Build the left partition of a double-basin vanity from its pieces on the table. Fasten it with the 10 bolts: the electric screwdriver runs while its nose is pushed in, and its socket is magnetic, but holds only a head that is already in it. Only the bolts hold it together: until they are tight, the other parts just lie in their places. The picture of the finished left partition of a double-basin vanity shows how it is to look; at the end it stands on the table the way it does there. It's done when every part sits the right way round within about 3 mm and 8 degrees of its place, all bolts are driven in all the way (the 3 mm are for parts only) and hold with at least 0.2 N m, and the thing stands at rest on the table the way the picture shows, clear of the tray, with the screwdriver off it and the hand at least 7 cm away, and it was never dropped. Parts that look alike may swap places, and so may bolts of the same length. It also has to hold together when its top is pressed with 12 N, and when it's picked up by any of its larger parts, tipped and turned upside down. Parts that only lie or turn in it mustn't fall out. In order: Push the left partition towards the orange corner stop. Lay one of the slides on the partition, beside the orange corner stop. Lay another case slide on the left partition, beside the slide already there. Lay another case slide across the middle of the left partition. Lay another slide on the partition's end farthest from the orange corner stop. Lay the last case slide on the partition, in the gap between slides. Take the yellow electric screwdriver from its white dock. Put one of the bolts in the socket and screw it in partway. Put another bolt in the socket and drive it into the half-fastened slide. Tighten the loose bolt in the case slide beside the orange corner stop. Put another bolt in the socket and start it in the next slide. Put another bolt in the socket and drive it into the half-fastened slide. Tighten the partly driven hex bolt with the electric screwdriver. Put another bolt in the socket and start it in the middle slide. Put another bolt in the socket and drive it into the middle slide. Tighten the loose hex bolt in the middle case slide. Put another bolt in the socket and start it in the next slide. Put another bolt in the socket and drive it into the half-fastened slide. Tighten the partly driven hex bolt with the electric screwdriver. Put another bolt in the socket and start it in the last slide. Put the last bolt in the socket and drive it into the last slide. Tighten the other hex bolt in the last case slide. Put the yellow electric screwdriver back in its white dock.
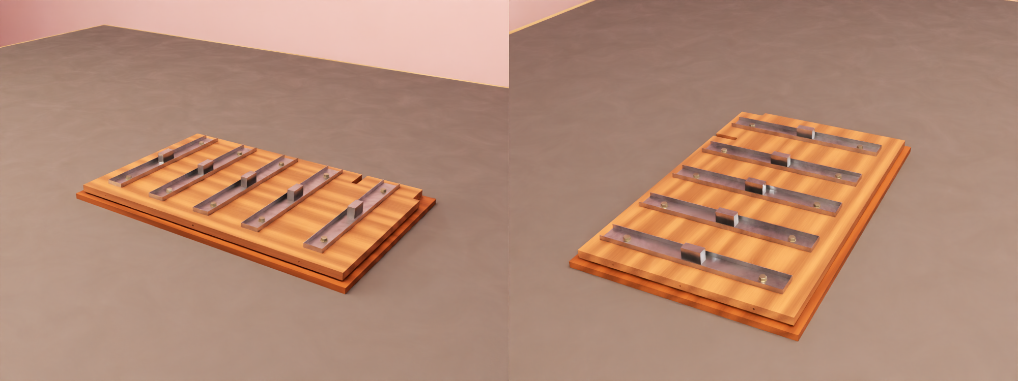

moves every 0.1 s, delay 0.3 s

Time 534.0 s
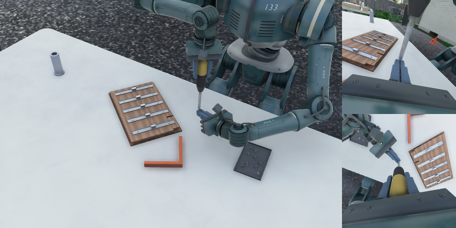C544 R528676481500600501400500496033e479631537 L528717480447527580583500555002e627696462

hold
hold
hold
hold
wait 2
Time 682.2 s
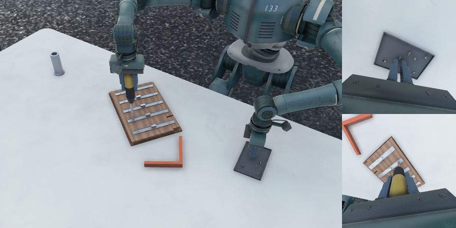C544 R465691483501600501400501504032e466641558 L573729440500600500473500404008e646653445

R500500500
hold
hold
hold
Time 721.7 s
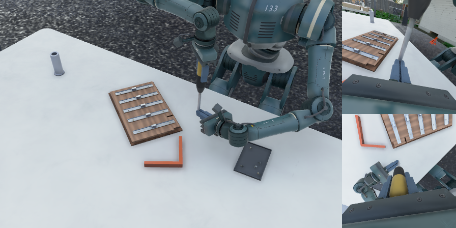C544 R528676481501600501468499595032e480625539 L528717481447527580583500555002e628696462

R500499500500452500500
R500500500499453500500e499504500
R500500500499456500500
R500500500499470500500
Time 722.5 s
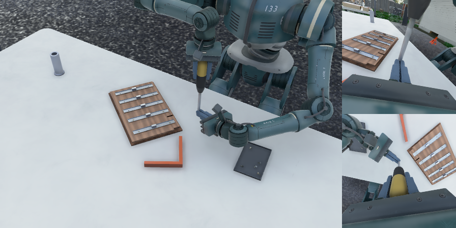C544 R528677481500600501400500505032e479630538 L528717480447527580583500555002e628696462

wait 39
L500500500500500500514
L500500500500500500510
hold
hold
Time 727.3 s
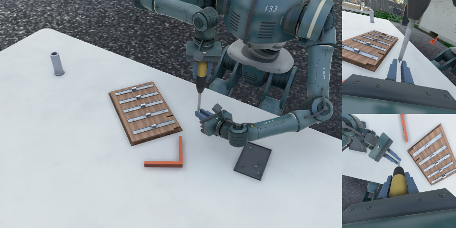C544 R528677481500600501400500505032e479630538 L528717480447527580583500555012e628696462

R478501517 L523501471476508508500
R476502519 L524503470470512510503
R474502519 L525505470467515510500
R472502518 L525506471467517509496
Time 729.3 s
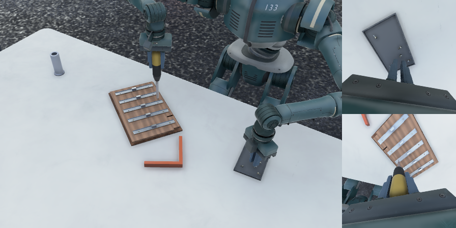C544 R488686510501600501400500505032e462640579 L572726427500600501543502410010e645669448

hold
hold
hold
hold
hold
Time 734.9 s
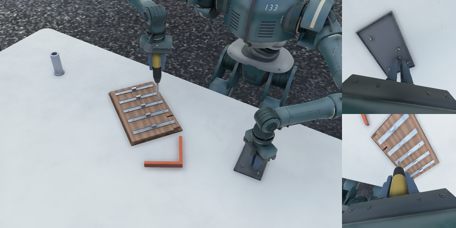C544 R488688509501600501400500505032e462640578 L572729427500600500542500409010e645670448

R501503500
R501502500
R501502500
R500502500
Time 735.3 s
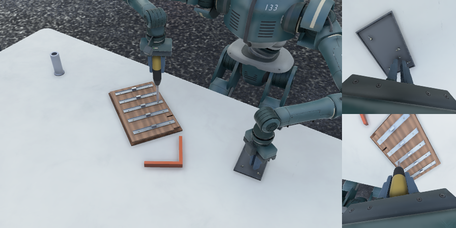C544 R488690509501600501400500505032e462641578 L572729427500600500542500409010e645670448

hold
hold
hold
hold
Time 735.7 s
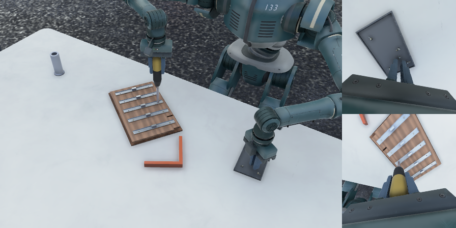C544 R489691509500600501400500505032e462642578 L572729427500600500542500409010e645670448

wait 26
R500501500 L499501500500499500500
R500503500 L498502501500498500500
R500504500 L499502501500498500500
R500505500 L500502500
hold
R500504500
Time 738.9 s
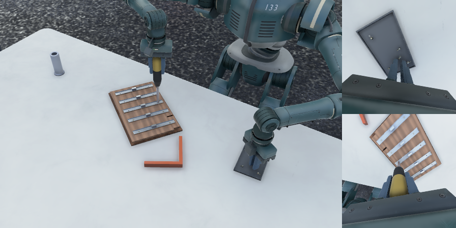C544 R489692509500600501400500505032e462642578 L572729427500600500544500410010e644670448

hold
hold
hold
L500501500
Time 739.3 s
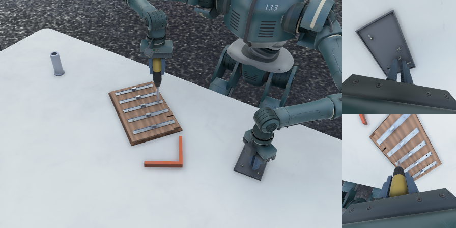C544 R489692509500600501400500505032e462642578 L572730427500600500544500410010e644670448

L500503500
L500505500
L500506500
L500505500
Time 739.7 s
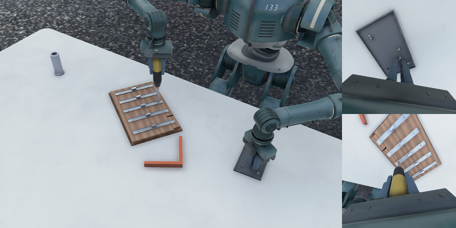C544 R489692509500600501400500505032e462642578 L572730427500600500544500410010e644670448

L500504500
L499503500
hold
L500501499500500500490
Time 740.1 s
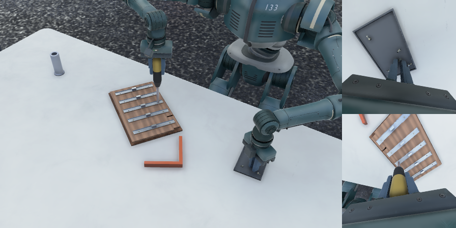C544 R489692509500600501400500505032e462642578 L572732427500600500544500410010e644671449

R500501500
R500499500 L500501499
R500498500
hold
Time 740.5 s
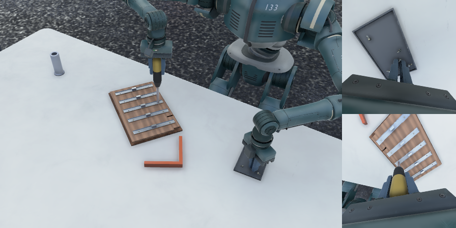C544 R489692509500600501400500505032e462642578 L572732427500600500544500410003e644671449

hold
hold
hold
hold
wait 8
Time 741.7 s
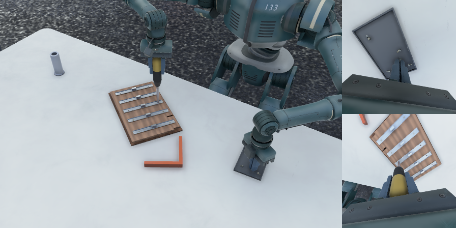C544 R489692509500600501400500505032e462642578 L572732427500600500544500410002e644671449

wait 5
R500500500500499500500
R500500500500498500500
R499499499500497500500
R499498499500497500500
R500498500500498500500
R500497500500498500500
R500496500500498500500
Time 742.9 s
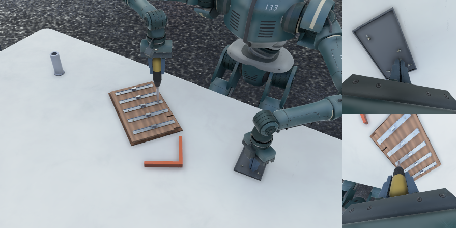C544 R488692509500600501400500502032e462642578 L572732427500600500544500410002e644671449

R501495500
R501495500
hold
hold
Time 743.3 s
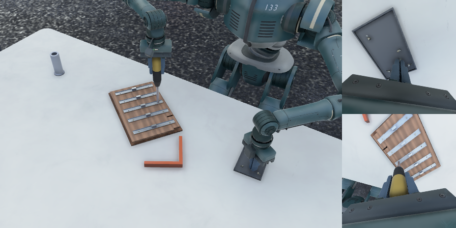C544 R488691509501600501400501499032e462642578 L572732427500600500544500410002e644671449

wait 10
R500498500 L500500500
R500496500 L500495500
R500491500 L499489502501498501500
R501485499 L494481507504494503500
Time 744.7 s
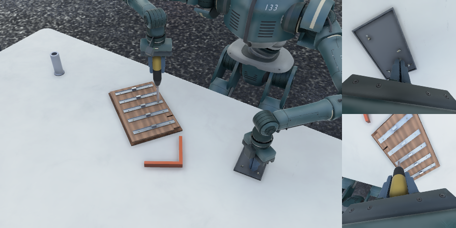C544 R488690509501600501400501499032e462641578 L572732427500600500544500410002e644671449

R504481498 L488479514508488504500
R511480493 L482484522514480506500
R518481489500501500500e504488482 L477491529520474507500
R524485485 L475495532523472507500
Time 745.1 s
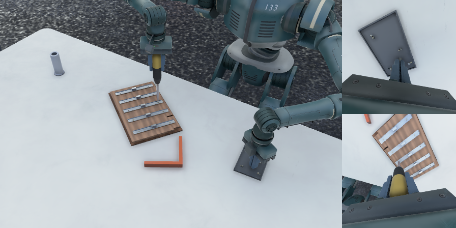C544 R489687509501600501400501499032e462640578 L571728428498600502548503412002e645670448

R526489484500501500500 L474496532524472505500
R525491483500501500500 L475495532526472503500
R524492483 L475495531527473501500
R525492483499501500500 L474495530528475499500
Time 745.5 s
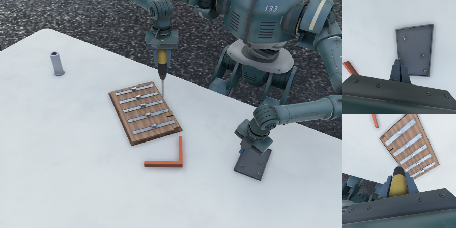C544 R495680505501600501400501499032e464636571 L562723439485596524572528437002e643673449

R526491484 L474495530529476497500
R526491484500501500500 L474495531530477495500
R526491484500501500500 L475495530531479494500
R526491484500502500500e514489476 L476495530532481493500
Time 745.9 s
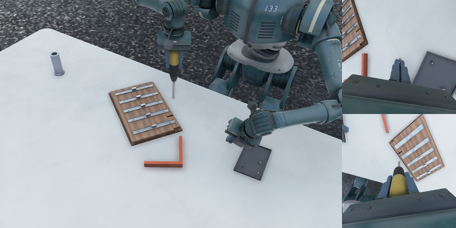C544 R506677498500600501400500501032e467634560 L552721451468581549588545483002e640680451

R525490484 L476494530532483492500
R525491484 L475493530532486491500
R524494484500501500500 L476494529530489491500
R521498486 L478495527524492492500
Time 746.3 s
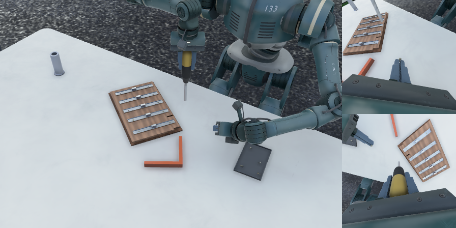C544 R516673491500600501400500503032e472630549 L541720464455557569589534529002e635687455

R515500489 L483497523516495495500
R508503494 L488498517508498498500
R502505498 L494500511
L497500505
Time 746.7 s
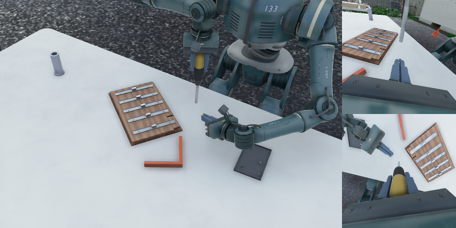C544 R526671484500600502400500504032e478627540 L531718476448531580585505553002e629695460

hold
hold
hold
hold
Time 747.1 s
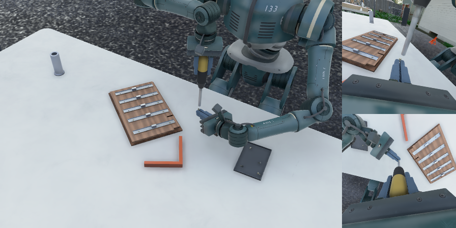C544 R528673483500600501400500504032e480628538 L528717481447526581584500555002e627697462

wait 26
R499500499
R499501498
R499503497
R499503497
R499503498
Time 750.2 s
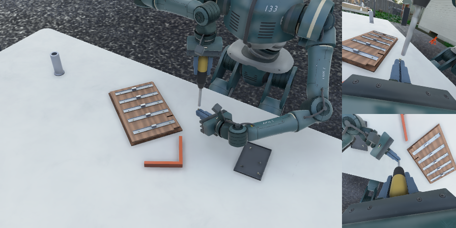C544 R528673483500600501400500504032e480628538 L528717481447527581584500555002e627697462

R499503499
R500503500
R500502500500499500500
R500501500500492500500
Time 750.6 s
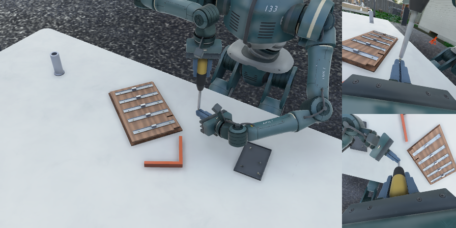C544 R528675482500600502400500504032e480629538 L528717481447527581584500555002e627697462

R500501500500481500500
R500500500500465500500 L500499500
R500500500500452500500
R500500500500446500500
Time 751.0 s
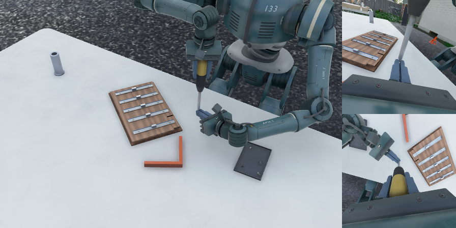C544 R527676482500600502400500496032e480630538 L528717481447527581584500555002e627697462

R500500500500445500500e499505499
R500500500500444500500
R500500500500451500500
R500501500500486499500
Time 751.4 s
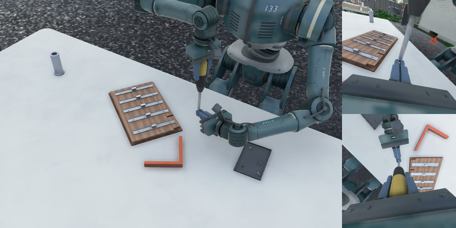C544 R527676481500600501425501434032e479632537 L528717481447527581584500555002e627697462

R500500500500524499500
R500500500500544500500
R501500501500548500500
R501500501500549500500e500492503
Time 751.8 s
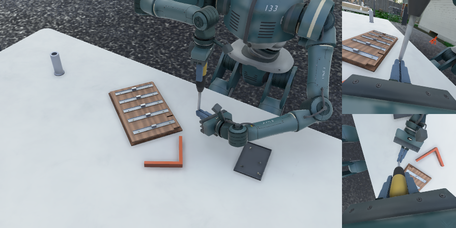C544 R527676481500600501458501409032e479634537 L528717481447527581584500555002e627696462

R501500501500548500500
R500500500500546500500
R500501500500542500500
R500501500500527500500
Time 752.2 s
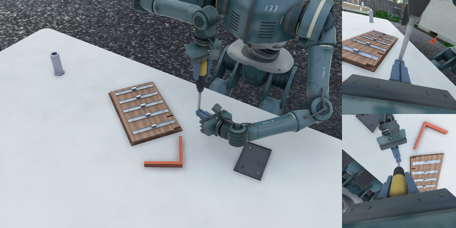C544 R527676481500600501410500457032e479632537 L528717481447527581584500555002e627696462

hold
hold
hold
R500500500500500500500
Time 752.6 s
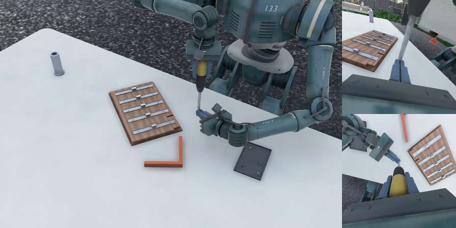C544 R527676482500600501400500504032e479630538 L528717481447527581584500555002e627697462

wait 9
R500499500
R500498500
hold
hold
hold
hold
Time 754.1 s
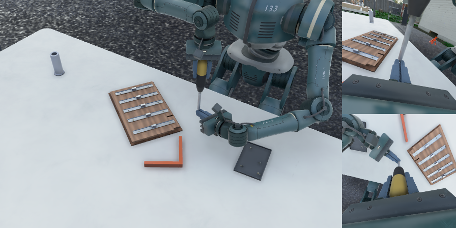C544 R527676481500600501400500504032e479629538 L528717481447527581584500555002e627697462

hold
hold
hold
hold
hold
R500498501
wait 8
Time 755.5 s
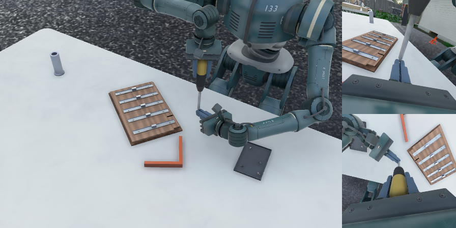C544 R527675482500600501400500504032e479629538 L528717481447527581584500555002e627697462

hold
hold
R500498500
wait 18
R500498500
R500497500
R501495500
R501494500
R500494500
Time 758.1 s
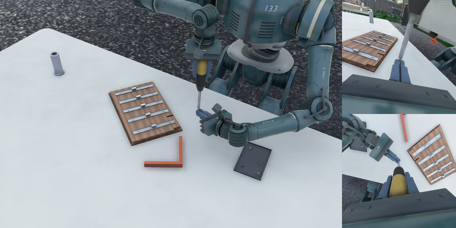C544 R527675482500600501400500504032e479629538 L528717481447527581584500555002e627697462

R499495500
R500497501
hold
R500499501
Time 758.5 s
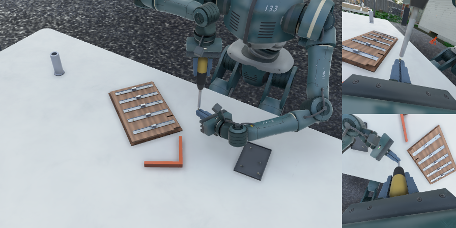C544 R528673482500600501400500504032e480628538 L528717481447527581584500555002e627697462

R500499501
hold
R501499501
R501499501
R501498502
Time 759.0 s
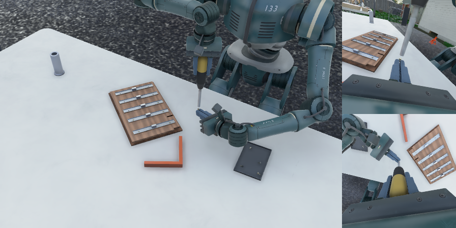C544 R528673482500600501400500504032e480628538 L528717481447527581584500555002e627697462

R500498502
hold
hold
hold
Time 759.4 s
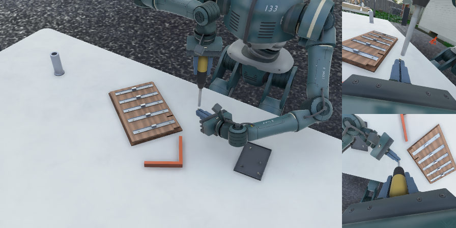C544 R528673483500600501400500504032e480628538 L528717481447527581584500555002e627697462

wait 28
R500500499
R500502498
R499503498
R499503498
R499503498
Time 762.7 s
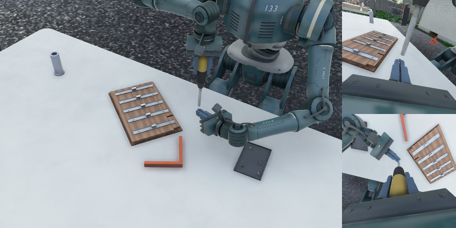C544 R528673482500600501400500504032e479628538 L528717481447527581584500555002e627697462

R500503499
R500503500
R500502500500501500500
R499501500500508500500
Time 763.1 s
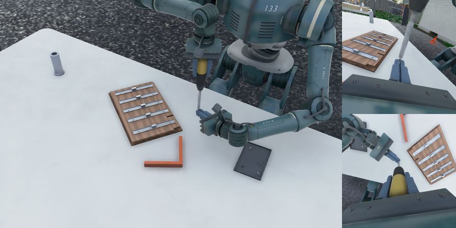C544 R527675482500600501400500504032e479629538 L528717481447527581584500555002e627697462

R500501500500517500500
R500500500500533500500
R501500500500547500500
R501500500500554500500e502489502
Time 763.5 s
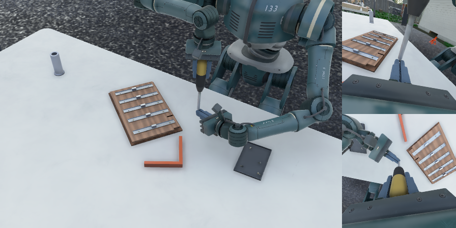C544 R527676482500600501401500512032e479629538 L528717481447527581584500555002e627697462

R501500500500555500500
R501500500500556500500
R501500500500551500500
R501500500500518500500
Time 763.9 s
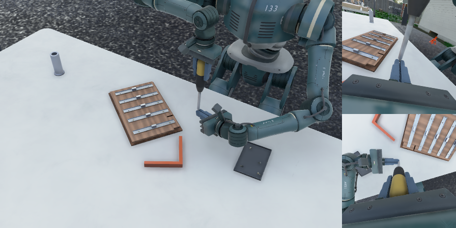C544 R528676482501600501429500571032e480627538 L528717481447527581584500555002e627696462

R500499500500479500500
R500499501500457500500
R499500501500452500500
R499500501500452500500
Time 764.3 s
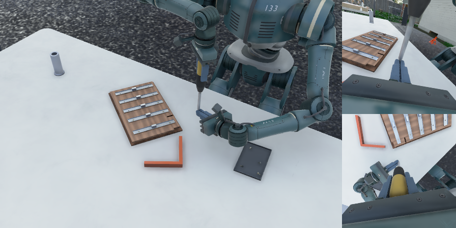C544 R528676482501600501467499594032e481624539 L528717481447527581584500555002e627696462

R499500500500452500500
R500500500500453500500
R500500500500457500500
R500500500500472500500
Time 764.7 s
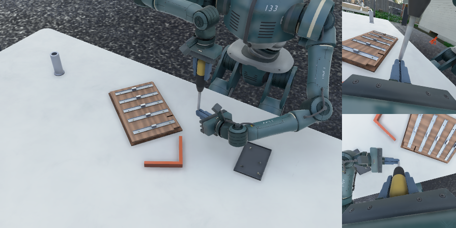C544 R528676482500600501415500552032e480627538 L528717481447527581584500555002e627696462

hold
R500499500500498500500
hold
hold
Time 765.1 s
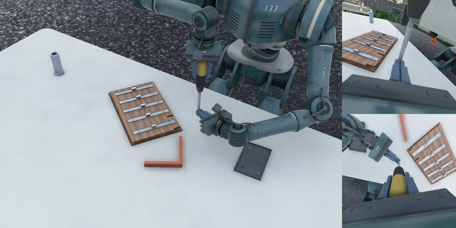C544 R527676482500600502400500505032e479630538 L528717481447527581584500555001e627696462

hold
hold
hold
hold
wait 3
